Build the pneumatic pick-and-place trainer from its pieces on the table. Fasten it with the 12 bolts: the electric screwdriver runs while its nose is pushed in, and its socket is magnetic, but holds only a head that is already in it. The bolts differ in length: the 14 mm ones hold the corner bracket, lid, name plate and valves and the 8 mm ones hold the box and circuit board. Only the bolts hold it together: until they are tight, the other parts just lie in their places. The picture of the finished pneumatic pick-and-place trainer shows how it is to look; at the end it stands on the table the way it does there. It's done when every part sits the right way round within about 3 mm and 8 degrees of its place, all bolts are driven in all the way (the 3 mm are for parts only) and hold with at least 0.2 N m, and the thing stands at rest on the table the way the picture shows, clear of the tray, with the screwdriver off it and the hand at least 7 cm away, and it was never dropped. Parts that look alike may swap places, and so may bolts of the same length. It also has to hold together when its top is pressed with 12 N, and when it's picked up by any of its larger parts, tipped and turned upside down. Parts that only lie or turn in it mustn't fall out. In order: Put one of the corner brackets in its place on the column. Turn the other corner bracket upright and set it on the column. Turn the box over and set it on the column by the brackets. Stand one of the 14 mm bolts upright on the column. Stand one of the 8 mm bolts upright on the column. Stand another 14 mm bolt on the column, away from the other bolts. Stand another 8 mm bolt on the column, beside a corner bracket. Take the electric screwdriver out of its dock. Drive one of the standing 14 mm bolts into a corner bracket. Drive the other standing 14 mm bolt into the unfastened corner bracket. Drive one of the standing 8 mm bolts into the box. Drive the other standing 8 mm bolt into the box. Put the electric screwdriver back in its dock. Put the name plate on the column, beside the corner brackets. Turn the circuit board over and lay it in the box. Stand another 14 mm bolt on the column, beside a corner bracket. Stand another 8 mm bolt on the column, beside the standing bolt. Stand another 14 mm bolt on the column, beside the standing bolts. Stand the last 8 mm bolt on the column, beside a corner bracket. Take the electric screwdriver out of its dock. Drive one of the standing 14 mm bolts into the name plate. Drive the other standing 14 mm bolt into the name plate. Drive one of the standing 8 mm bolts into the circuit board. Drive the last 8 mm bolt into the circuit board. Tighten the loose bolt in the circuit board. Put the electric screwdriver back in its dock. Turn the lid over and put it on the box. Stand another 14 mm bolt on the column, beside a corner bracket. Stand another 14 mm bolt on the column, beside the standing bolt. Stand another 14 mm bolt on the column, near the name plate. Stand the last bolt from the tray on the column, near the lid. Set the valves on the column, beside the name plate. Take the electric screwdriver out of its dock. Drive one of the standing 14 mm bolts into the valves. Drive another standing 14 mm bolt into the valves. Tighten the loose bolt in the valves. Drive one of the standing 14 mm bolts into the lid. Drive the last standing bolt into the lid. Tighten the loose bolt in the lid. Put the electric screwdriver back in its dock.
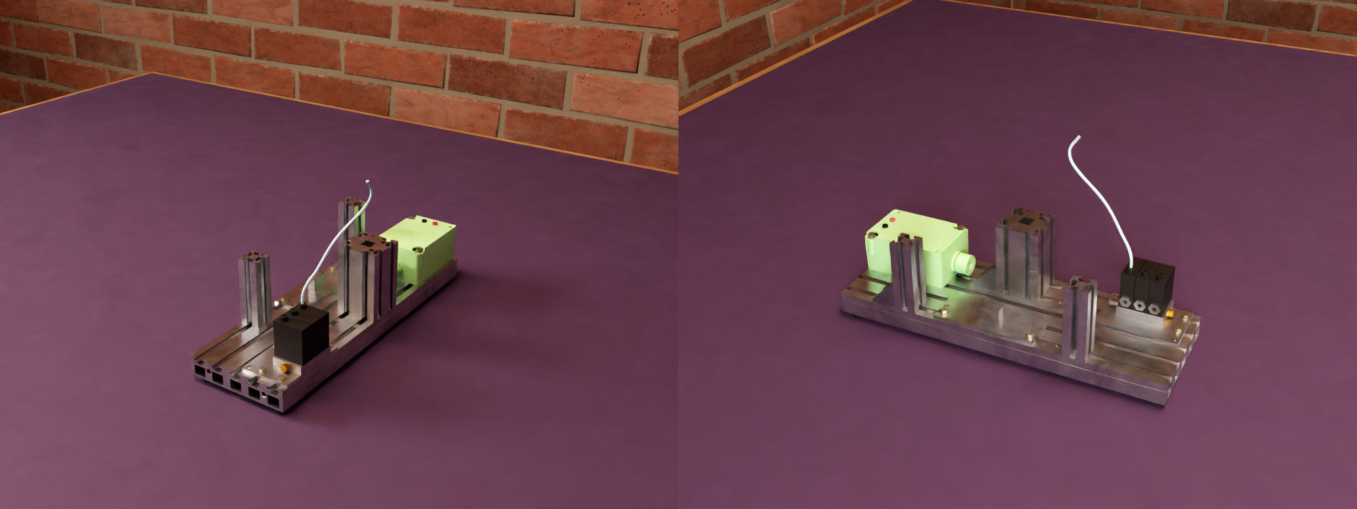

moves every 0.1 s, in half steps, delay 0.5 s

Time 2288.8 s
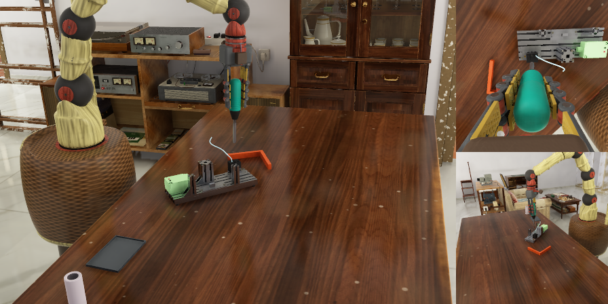C523 R499631668494600497409493459036e404528691

R456568469497500508500
R470586480497500505500
R479582491
R489562495
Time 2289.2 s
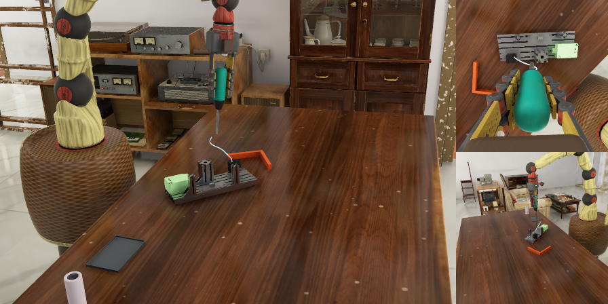C523 R485626658488599496410487459036e397525690

R495532497
R496512499
hold
hold
